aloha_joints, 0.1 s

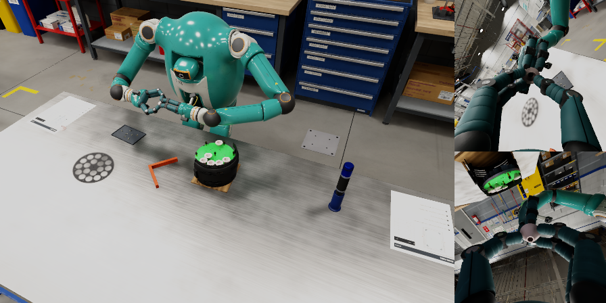R joints 27 36 -19 119 112 -52 -129, 366 -2 239, 0 100 -1, -94 1 35, 19, tips 0 -20 129, 12 18 131, -12 16 131. L joints 48 62 -50 117 -24 34 123, 369 13 238, -6 -100 -4, -58 7 -81, 11, tips 0 14 145, 12 -15 146, -12 -13 147. Torso joints 462. Base. Camera 1307 725 1007, -68 -30 -67, -40 91 -1
[0.839, 1.087, -0.875, 2.037, -0.426, 0.596, 2.154, 0.09, 0.000, 0.014, 0.145, 0.012, -0.015, 0.146, -0.012, -0.013, 0.147, 0.478, 0.632, -0.337, 2.071, 1.953, -0.905, -2.258, 0.15, 0.000, -0.020, 0.129, 0.012, 0.018, 0.131, -0.012, 0.016, 0.131, 0.462, 0.000, 0.000, 0.000]

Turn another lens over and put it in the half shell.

[0.840, 1.086, -0.876, 2.037, -0.427, 0.596, 2.155, 0.00, 0.000, 0.011, 0.144, 0.012, -0.013, 0.146, -0.012, -0.010, 0.145, 0.479, 0.631, -0.338, 2.072, 1.952, -0.905, -2.258, 0.19, 0.000, -0.023, 0.129, 0.012, 0.021, 0.131, -0.012, 0.019, 0.131, 0.462, 0.000, 0.000, 0.000]
